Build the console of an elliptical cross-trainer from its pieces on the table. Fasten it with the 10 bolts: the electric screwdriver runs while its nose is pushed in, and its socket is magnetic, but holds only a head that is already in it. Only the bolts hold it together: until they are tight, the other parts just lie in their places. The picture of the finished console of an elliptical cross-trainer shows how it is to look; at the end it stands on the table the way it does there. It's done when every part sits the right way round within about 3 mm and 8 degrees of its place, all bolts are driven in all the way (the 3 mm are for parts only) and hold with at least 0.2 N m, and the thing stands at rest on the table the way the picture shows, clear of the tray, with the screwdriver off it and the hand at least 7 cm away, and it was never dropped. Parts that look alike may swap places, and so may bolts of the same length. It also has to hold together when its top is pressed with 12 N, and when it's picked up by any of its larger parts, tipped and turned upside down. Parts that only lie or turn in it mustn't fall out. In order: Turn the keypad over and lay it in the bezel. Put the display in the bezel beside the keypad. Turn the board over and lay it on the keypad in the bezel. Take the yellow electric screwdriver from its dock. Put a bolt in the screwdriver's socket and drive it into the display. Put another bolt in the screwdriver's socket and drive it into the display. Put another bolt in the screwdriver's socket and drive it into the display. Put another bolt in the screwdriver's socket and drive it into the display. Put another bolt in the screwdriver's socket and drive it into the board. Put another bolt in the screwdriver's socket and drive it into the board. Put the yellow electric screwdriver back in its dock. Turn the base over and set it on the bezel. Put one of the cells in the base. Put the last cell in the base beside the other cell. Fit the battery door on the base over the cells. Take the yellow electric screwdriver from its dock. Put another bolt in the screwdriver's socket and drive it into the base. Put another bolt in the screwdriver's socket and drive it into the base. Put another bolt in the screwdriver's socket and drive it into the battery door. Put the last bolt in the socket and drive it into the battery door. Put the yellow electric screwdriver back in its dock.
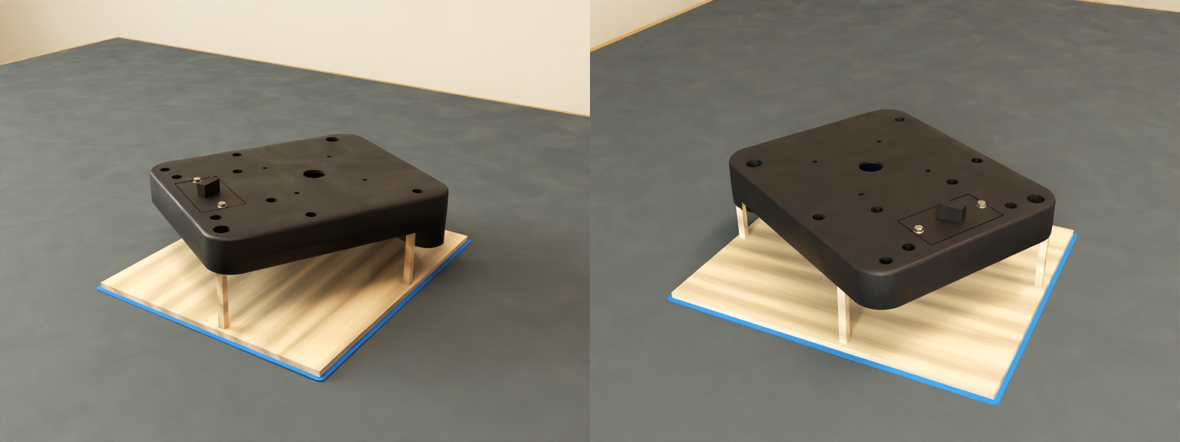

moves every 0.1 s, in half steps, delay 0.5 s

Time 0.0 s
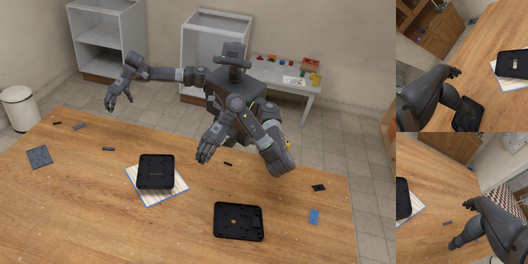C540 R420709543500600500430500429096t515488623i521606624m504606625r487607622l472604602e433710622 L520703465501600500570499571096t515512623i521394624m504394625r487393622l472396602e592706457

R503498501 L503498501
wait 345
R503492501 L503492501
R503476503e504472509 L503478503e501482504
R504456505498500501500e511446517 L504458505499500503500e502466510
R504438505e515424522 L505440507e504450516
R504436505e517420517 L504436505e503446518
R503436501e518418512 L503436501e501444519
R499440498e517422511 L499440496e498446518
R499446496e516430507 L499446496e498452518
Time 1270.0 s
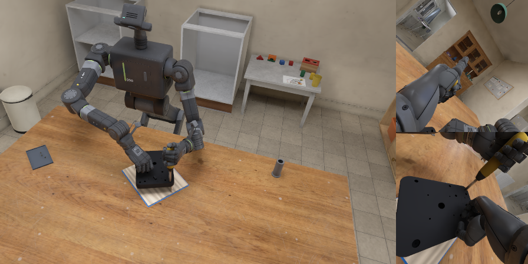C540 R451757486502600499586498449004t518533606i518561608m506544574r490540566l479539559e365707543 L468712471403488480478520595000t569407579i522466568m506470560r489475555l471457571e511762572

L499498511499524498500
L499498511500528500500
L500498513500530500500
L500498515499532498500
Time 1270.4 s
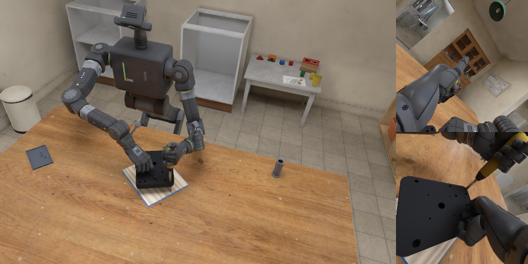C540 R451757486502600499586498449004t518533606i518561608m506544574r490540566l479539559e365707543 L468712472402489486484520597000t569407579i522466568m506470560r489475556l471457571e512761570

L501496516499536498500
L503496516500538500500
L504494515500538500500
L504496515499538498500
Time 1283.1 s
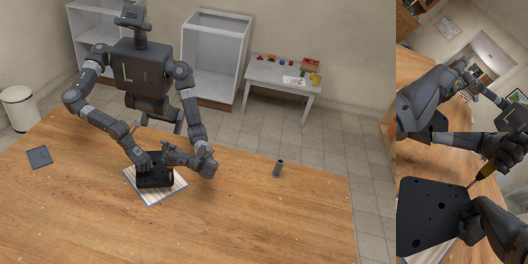C540 R451757486502600499586498449004t518533606i518561608m506544574r490540566l479539559e365707543 L474711485437487577574520564000t568406579i522466568m506470560r489475555l471457571e512744538

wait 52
L499498502
L499500502
L499502502
L499504502
L499504502
L499504502
L499504502
L499504502
hold
L498504501
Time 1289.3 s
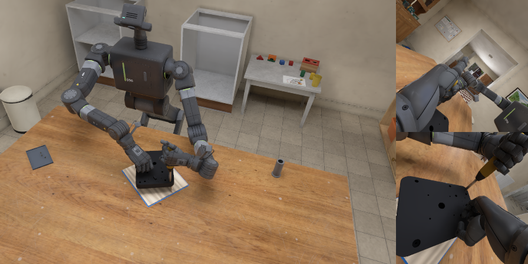C540 R451757486502600499586498449004t518533606i518561608m506544574r490540566l479539559e365707543 L474712485437488577574520564000t568406579i522466568m506470560r489475555l471457571e512744538

L498506501
hold
L499504502
hold
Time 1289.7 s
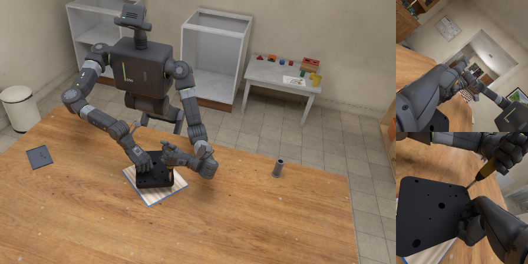C540 R451757486502600499586498449004t518533606i518561608m506544574r490540566l479539559e365707543 L474712485437488577574521564000t568406579i522466568m506470560r489475555l471457571e512744538

L499504502
hold
L498506501
hold
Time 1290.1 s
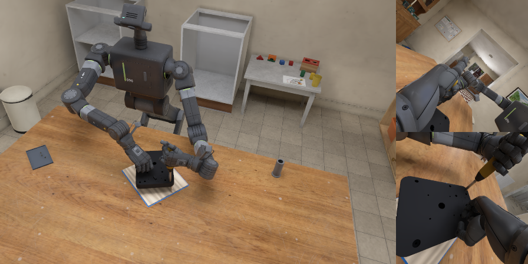C540 R451757486502600499586498449004t518533606i518561608m506544574r490540566l479539559e365707543 L474712485437488577574520564000t568406579i522466568m506470560r489475555l471457571e512744538

hold
hold
hold
hold
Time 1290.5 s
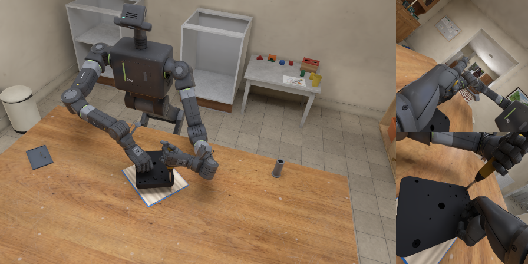C540 R451757486502600499586498449004t518533606i518561608m506544574r490540566l479539559e365707543 L474713485437488577574521564000t568406579i522466568m506470560r489475555l471457571e512744538

L499506502
hold
hold
hold
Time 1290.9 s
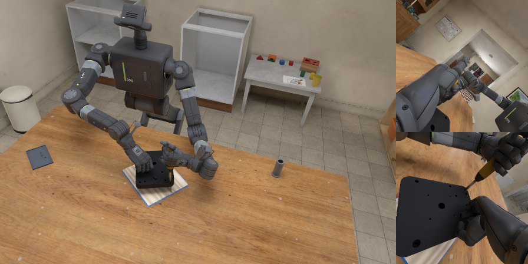C540 R451757486502600499586498449004t518533606i518561608m506544574r490540566l479539559e365707543 L474713485437488577574520564000t568406579i522466568m506470560r489475555l471457571e512744538

hold
hold
hold
hold
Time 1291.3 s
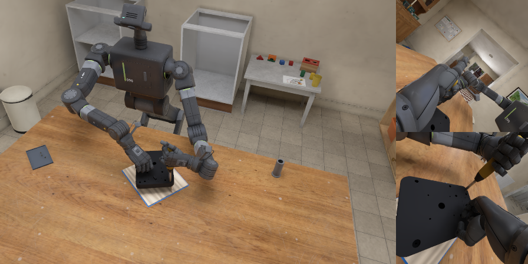C540 R451757486502600499586498449004t518533606i518561608m506544574r490540566l479539559e365707543 L474713485437489577574521564000t568406579i522466568m506470560r489475555l471457571e512744538

hold
hold
L500506500
hold
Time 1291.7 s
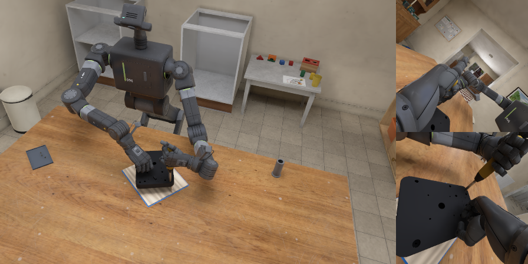C540 R451757486502600499586498449004t518533606i518561608m506544574r490540566l479539559e365707543 L474713485437489577574521564000t568406579i522466568m506470560r489475555l471457571e512744538

hold
hold
hold
L499506502
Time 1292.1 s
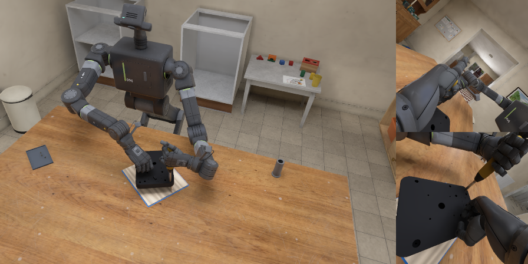C540 R451757486502600499586498449004t518533606i518561608m506544574r490540566l479539559e365707543 L474713485437488577574521564000t568406579i522466568m506470560r489475555l471457571e512744538

L499506502
hold
hold
hold
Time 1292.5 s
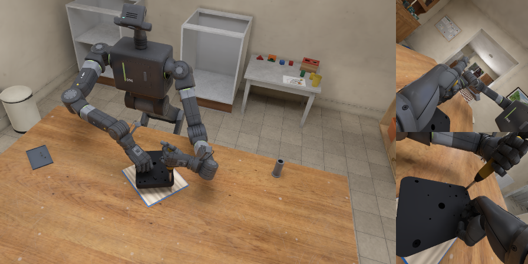C540 R451757486502600499586498449004t518533606i518561608m506544574r490540566l479539559e365707543 L474713485437488577574521564000t568406579i522466568m506470560r489475555l471457571e512744538

hold
hold
L498506501
hold
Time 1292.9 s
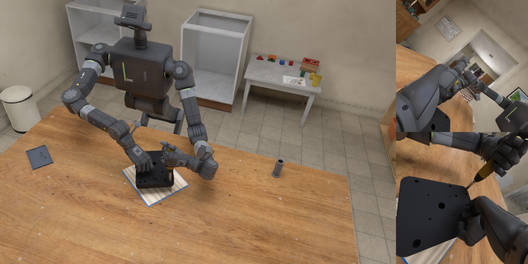C540 R451757486502600499586498449004t518533606i518561608m506544574r490540566l479539559e365707543 L474713485437489577574521564000t568406579i522466568m506470560r489475556l471457571e512744538

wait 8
Le485504500
hold
Li500499495
hold
hold
hold
hold
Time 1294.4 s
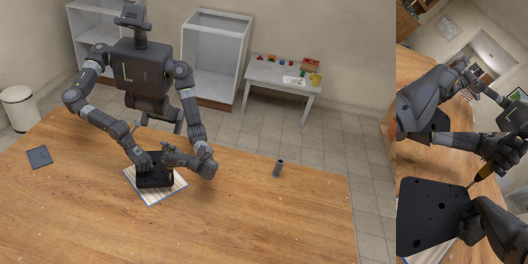C540 R451757486502600499586498449004t518533606i518561608m506544574r490540566l479539559e365707543 L474713485437489577574521564000t568406579i522466568m506470560r489475556l471457571e511745538

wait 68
L498494501e507500502
L499460502e522490498
L499428502
L499408504
L497420505
L497438505
L499458502
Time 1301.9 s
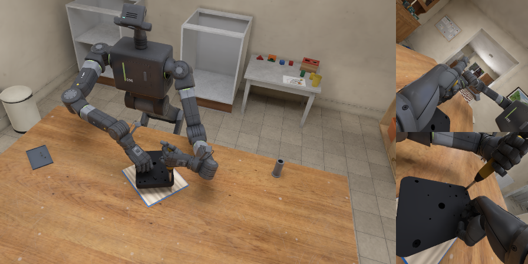C540 R451757486502600499586498449004t518533606i518561608m506544574r490540566l479539559e365707543 L474712485437488577574520564000t568406579i521466568m506470560r489475555l471457571e512744538

L499470502
L500476500
L499484502498500501500
hold
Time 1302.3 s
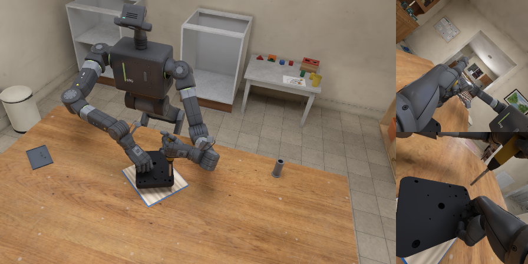C540 R451757486502600499586498449004t518533606i518561608m506544574r490540566l479539559e365707543 L474697485437488577574520564000t568406579i521466568m506470560r489475555l471457571e514740535

hold
hold
hold
hold
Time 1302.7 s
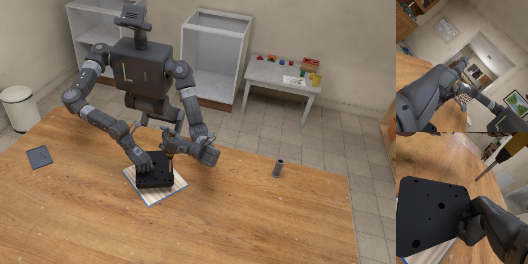C540 R451757486502600499586498449004t518533606i518561608m506544574r490540566l479539559e365707543 L474693485437487577574520564000t568406579i521466568m506470560r489475555l471457571e514739533

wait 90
R498496509498498501500
R496492522496492501500
R496490528496488501500
R496492528496488501500
R497494520496490501500
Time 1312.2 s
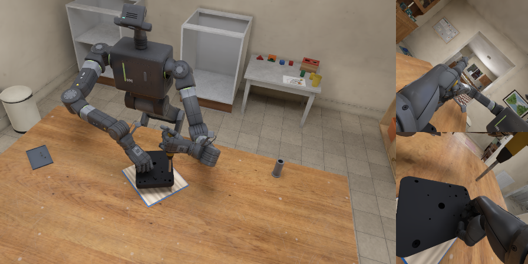C540 R451757486502600499586498449004t518533606i518561608m506544574r490540566l479539559e365707543 L474693485437487577574521564000t568406579i521466568m506470560r489475555l471457571e514739533

R497496511
hold
hold
hold
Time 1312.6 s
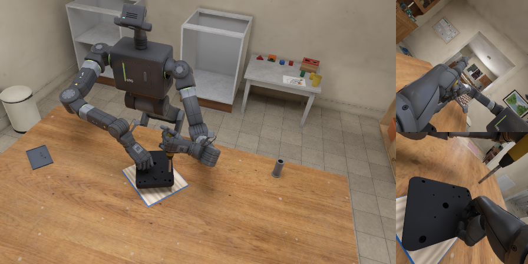C540 R450756490501600496589497455004t518533606i518561608m506544574r490540566l479539559e362707544 L474693485437487577574521564000t568406579i521466568m506470560r489475555l471457571e514739533

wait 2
Rt500498504i499504505
Rt500487514i497516515
Rt501473518i497533517
Rt499462512i499537508
Rt498471504i501523501
Rt499481498i500512498
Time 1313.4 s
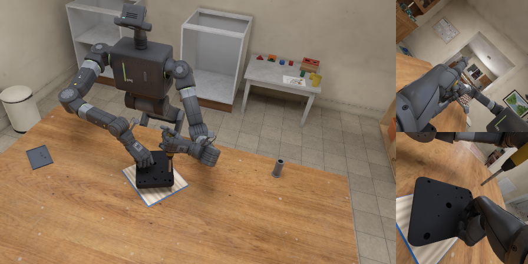C540 R450756491501600495590497457005t518533606i518561608m506544574r490540566l479539559e362707544 L474693485437487577574521564000t568406579i521466568m506470560r489475555l471457571e514739533

Rt498493498i500504499
hold
hold
hold
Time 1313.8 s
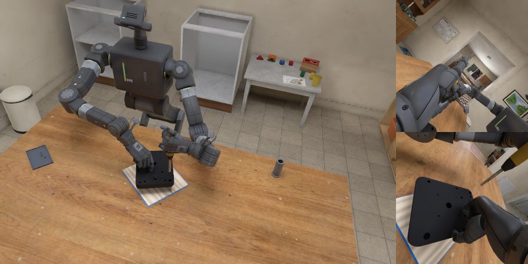C540 R450756491501600495590497457057t518499625i515599625m506544574r490540566l479539559e362707544 L474693485437487577574521564000t568406579i521466568m506470560r489475555l471457571e514739533

hold
R498496509498498501500t500510501i500496501
R497492524496490501500t500515502i500490502
R492488546492480502500t500516501i500488501
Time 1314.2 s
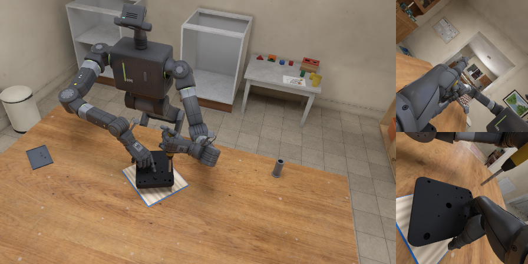C540 R450756491501600495590497457072t515488623i515605624m506544574r490540566l479539559e362707544 L474693485437487577574521564000t568406579i521466568m506470560r489475555l471457571e514739533

R491482569488468503500t500513500i500487500
R489478584485460504500t500511500i500489500
R491476596483454505500t500513500i500488500e458486512
R490476601483452505500t500513500i500488500
R489474605483450505500t500510500i500489500
R488486595485456504500t500509500i500488500 L499498502
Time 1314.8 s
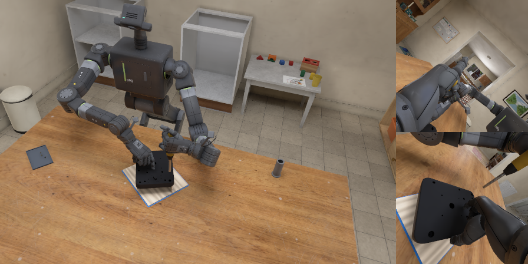C540 R450755496500600492593497465050t515504625i515593626m506544574r490540566l479539559e357706545 L474693485437487577574521564000t568406579i521466568m506470560r489475555l471457571e514739533

R490518565488468503500t500508500i500488500
R492548529494484502500t500510500i501487500
R497562505i500494500
R500554494500498500500t500508498i501491498m500500499
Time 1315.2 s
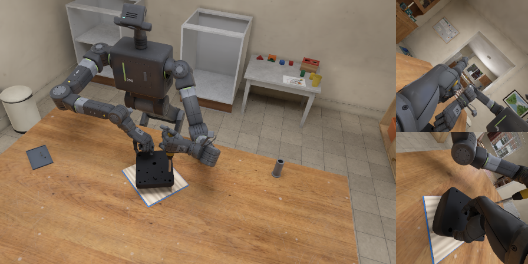C540 R448750514501598480600498494027t515519625i515578625m506544574r490540566l479539559e349704548 L474693485437487577574521564000t568406579i521466568m506470560r489475555l471457571e514739534

R500542494t502521493i503479492m500500497r500500498l500500498
R500524494t504531485i506469484r500500497l500500497
R499510498t504530484i506472483m500500497
Rt503527486i505475485m500500497r500500497l501500497
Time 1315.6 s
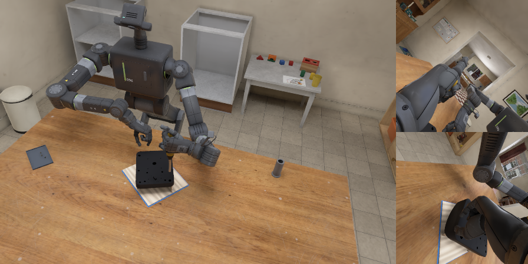C540 R446755524504596474599500513009t515530625i516563626m506544574r490540566l479539559e346708550 L474693485437487577574521564000t568406579i521466568m506470560r489475555l471457571e514739533

Rt503525487i505476486m500500497r500500497
Rt504523488i505477487m500500497r500500497l500501498
Rt500493503i498508503m500499503r500500502l500500501
R499498502m500500503r500499503
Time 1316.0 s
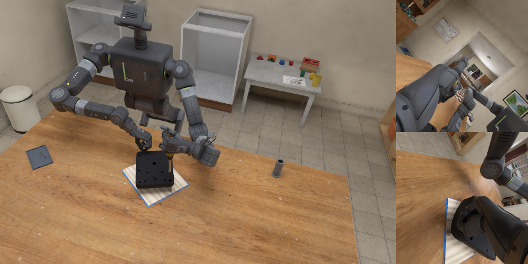C540 R446763522503597474599500514000t516542621i517551622m506544571r491540563l479539557e347711551 L474693485437487577574521564000t568406579i521466568m506470560r489475555l471457571e514739533

R498498501r500500503
R498498499m500500502r500500502l500500502
R499498496m500500502
R498496494m500500502r499500502l500500502
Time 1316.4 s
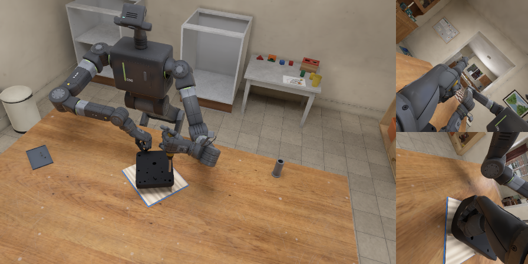C540 R447763522503597474599500514000t515542621i517551622m507544568r491540560l479540554e347711551 L474693485437487577574521564000t568406579i521466568m506470560r489475555l471457571e514739533

R500496494m500500502l500500502
R498496494r500501501
R498498494r500501501
R498498494e503492495
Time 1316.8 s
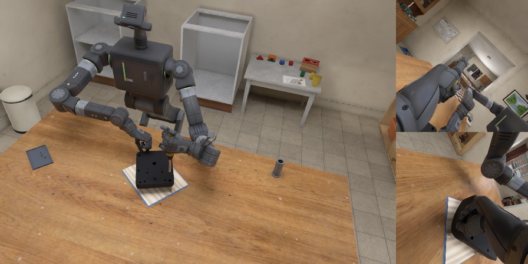C540 R446763522503597474599500514000t515536624i516558625m507544572r491539564l479539557e347711551 L474693485437487577574521564000t568406579i521466568m506470560r489475555l471457571e514739533

R500498492t498499500
R499498490
R499498488
Rt497500500
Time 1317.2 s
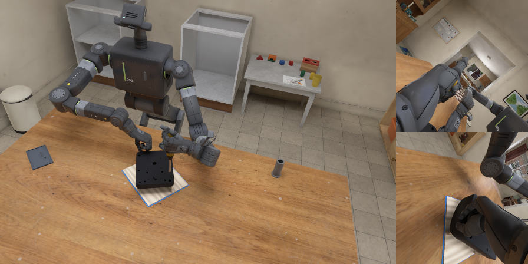C540 R447763521503597474599500514000t516536624i516559625m507544574r490540566l479539559e348711550 L474693485437487577574521564000t568406579i521466568m506470560r489475555l471457571e514739533

Rt496500500i499501501
hold
Rt495500500
Ri499502501
